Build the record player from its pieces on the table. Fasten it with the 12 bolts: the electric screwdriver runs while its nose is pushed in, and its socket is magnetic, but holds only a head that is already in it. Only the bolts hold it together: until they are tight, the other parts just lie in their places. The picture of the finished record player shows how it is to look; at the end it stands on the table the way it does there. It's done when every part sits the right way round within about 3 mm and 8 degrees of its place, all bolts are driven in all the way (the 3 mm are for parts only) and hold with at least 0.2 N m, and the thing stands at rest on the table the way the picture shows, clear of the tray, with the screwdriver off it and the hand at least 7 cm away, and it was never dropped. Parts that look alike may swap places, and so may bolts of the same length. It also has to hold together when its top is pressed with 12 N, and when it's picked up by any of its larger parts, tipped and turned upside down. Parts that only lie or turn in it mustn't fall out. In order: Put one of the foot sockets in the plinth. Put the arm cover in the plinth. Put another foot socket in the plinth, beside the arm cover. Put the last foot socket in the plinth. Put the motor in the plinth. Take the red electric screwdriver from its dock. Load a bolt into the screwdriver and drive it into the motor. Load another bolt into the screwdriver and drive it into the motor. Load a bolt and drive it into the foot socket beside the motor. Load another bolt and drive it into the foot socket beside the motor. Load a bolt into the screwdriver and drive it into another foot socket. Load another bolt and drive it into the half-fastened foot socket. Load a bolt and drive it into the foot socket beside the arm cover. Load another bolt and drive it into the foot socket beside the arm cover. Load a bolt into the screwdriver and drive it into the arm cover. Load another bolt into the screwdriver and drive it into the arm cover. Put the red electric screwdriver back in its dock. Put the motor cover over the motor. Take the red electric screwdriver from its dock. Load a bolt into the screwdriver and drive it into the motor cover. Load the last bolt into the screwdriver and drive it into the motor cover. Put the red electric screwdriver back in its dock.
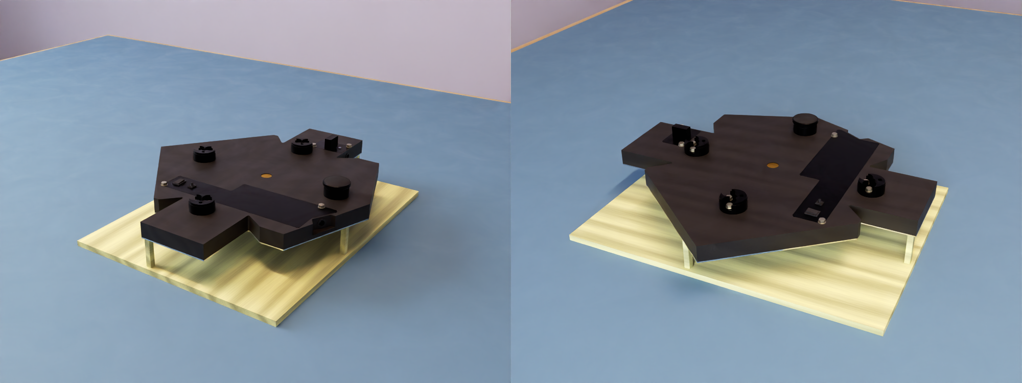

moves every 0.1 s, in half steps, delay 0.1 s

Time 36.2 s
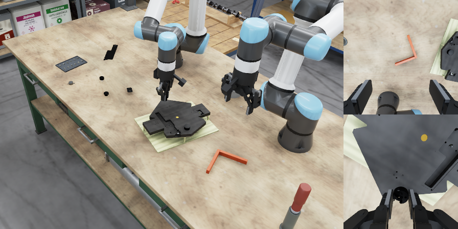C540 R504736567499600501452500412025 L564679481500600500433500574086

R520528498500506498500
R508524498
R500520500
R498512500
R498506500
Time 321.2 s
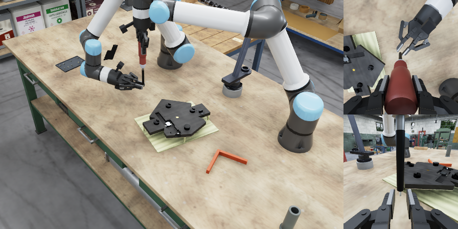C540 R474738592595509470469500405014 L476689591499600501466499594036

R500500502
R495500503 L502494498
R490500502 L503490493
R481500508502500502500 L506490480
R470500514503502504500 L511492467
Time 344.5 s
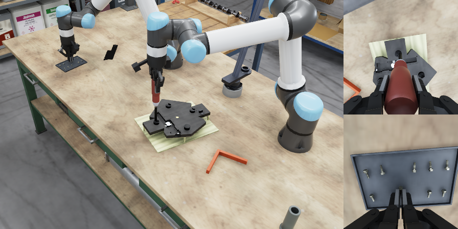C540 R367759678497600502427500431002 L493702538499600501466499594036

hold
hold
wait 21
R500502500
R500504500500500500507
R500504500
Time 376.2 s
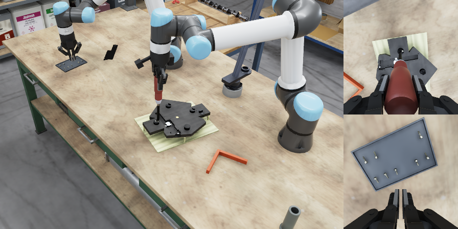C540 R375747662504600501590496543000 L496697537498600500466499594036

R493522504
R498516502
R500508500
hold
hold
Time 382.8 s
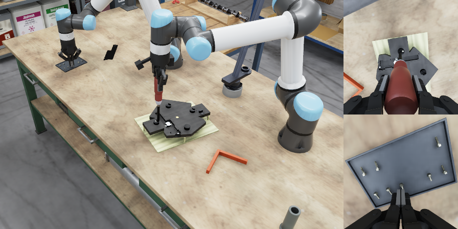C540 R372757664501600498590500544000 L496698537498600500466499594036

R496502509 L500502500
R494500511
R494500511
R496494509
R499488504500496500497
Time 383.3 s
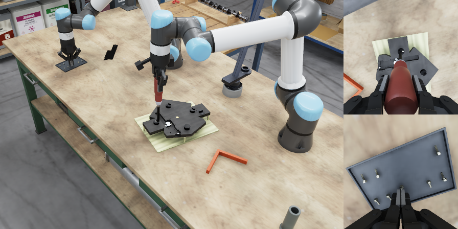C540 R371758667501600498590500544000 L496699537498600500466499594036

R504480499500490500507
R507478496498484498509
R509480496498480498500
R507486496500482500500
R505494497500490500500
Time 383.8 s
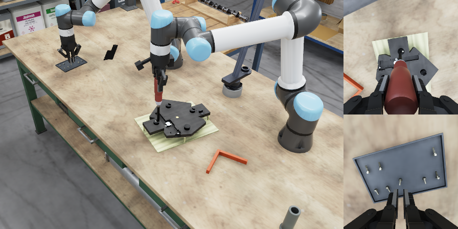C540 R373753666502600497583500555008 L496699537498600500466499594036

hold
hold
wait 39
R498504500500504500500
R496508501500510500500
R496514501500516500500 L498500500
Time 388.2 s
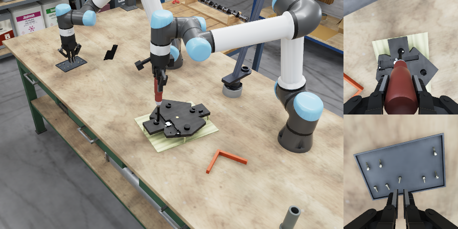C540 R373752666502600497582500557008 L496699537498600500466499594036

R494516501500518500500 L498502500
R494518501500516500500 L500504500
R496516501500512500500
R498514500 L500500500
R500510500
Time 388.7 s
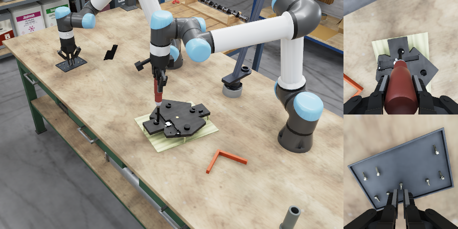C540 R372757666502600497589500545008 L496700537498600500466499594036

R500506500
R500504500
hold
hold
hold
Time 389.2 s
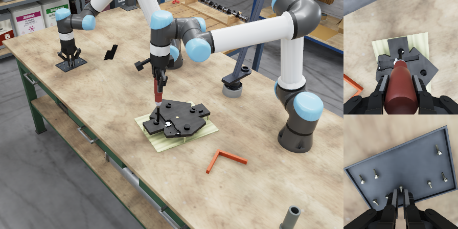C540 R371758666502600497590500544008 L496700537498600500466499594036

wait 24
R500500500500500500503 L500502500
R500500500500500500503 L500504500
R500500500500500500503 L500506500
R500500500500500500497 L500510500
L500510500
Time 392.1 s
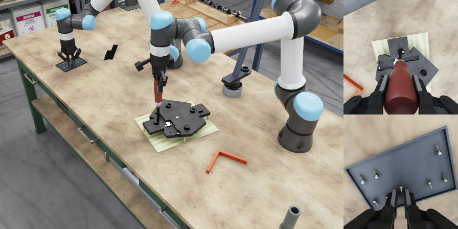C540 R371758666502600497590500544005 L496700537498600500466499594036

R498500502 L500510500
R497500505
L500510500
R498500502
hold
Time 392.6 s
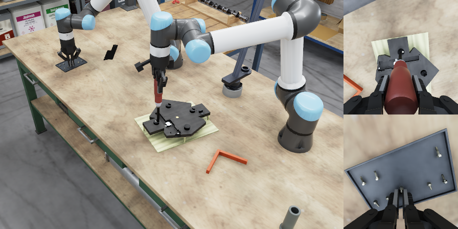C540 R371758667502600497590500544006 L496701537498600500466499594036

hold
hold
hold
hold
hold
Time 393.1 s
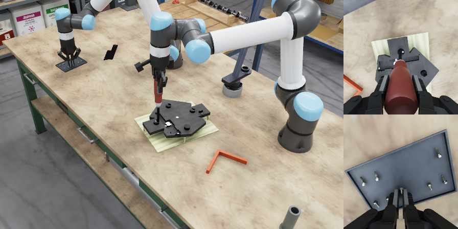C540 R371758667502600497590500544006 L496701537498600500466499594036

hold
hold
hold
hold
hold
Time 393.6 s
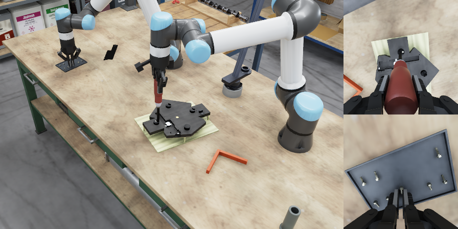C540 R371758667502600497590500544006 L496701537498600500466499594036

hold
hold
hold
hold
R500502500
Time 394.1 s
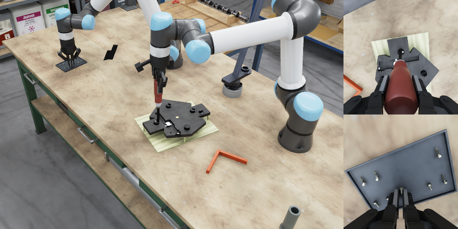C540 R371758667502600497590500544006 L496701537498600500466499594036

hold
L500508500
hold
hold
hold
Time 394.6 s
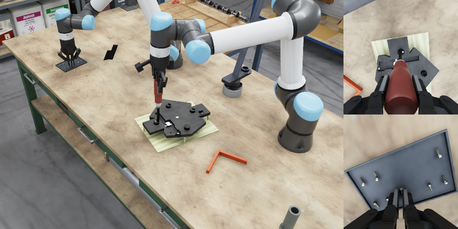C540 R371759667502600497590500544006 L496701537498600500466499594036

hold
hold
hold
L500508498
L500508500
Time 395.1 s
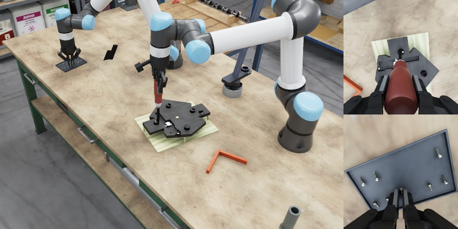C540 R371759667502600497590500544006 L496701537498600500466499594036

hold
hold
hold
hold
hold
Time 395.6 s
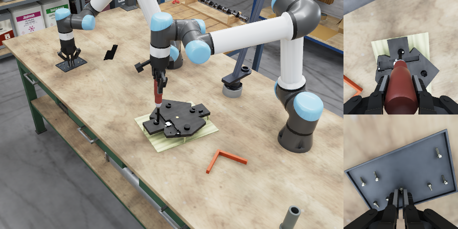C540 R371759667502600497590500544006 L496701537498600500466499594036

hold
hold
hold
hold
L500508500
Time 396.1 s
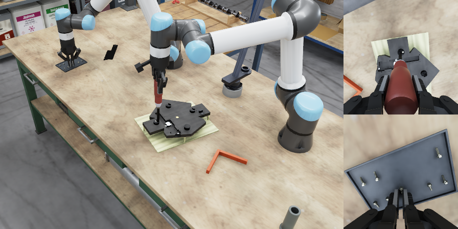C540 R371759667502600497590500544006 L496701537498600500466499594036

hold
hold
hold
hold
hold
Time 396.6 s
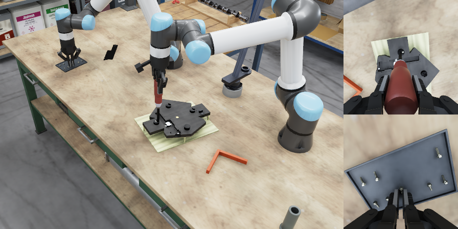C540 R371759667502600497590500544006 L496702537498600500466499594036

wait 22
R502500500500500500494
hold
R500500500
hold
hold
hold
hold
hold
hold
hold
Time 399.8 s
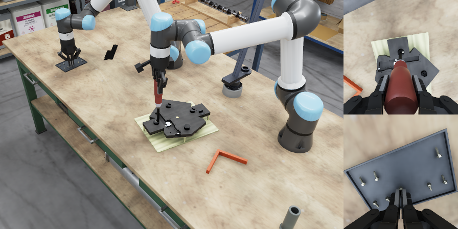C540 R371759667502600497590500544002 L496702537498600500466499594036

hold
hold
hold
R500502500
R500504500500500500507
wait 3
R500502500500500500490
hold
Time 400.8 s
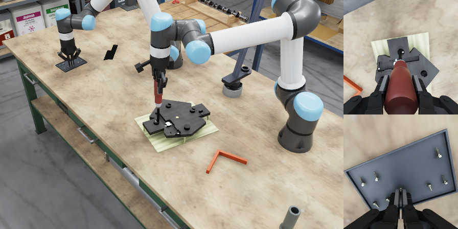C540 R371759667501600497590500544003 L496702537498600500466499594036

hold
hold
hold
hold
hold
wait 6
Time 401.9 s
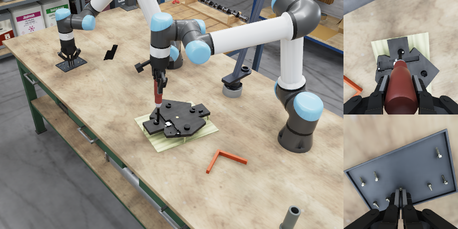C540 R371759667501600497590500544002 L496702537498600500466499594036

hold
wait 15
R500500500 L500504500
R500494500 L500500500
R502484500500502500500 L500488500
R505472497502504498500 L500474500
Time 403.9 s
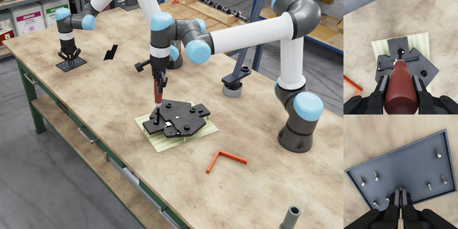C540 R371758667501600497590500544002 L496701537498600500466499594036

R514464489507508494500 L497458507
R526462480512514489500 L494448520
R545464470517520484500 L487448535
R559470461522528479500 L479452547
R572478452528536476500 L474462563
